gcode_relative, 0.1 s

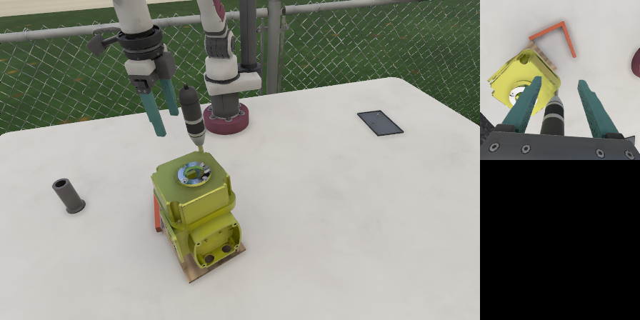R 377 -176 272, -7 5 -100, -90 43 8, 58. Camera 866 -125 561, -74 15 -65, 22 97 -4

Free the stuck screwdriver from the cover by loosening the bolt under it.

G91 G1 X0.2 Y0.7 Z0.1
